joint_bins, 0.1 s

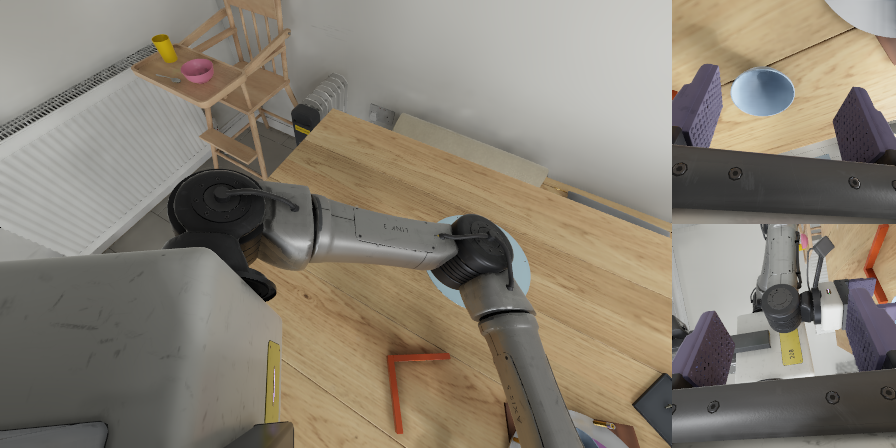R joints 50 38 -26 73 135 -95 17, 561 -259 260, -23 97 -8, 6 -6 -100, 88. L joints 71 2 -85 100 -110 92 -64, 396 -121 94, 2 -9 -100, 35 -93 9, 88. Torso joints 501. Base. Camera 165 66 633, 4 49 -87, 100 -8 0

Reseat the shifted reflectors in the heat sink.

128 128 128 128 128 128 128 239 130 130 128 128 126 126 151 239 127 128 128 128
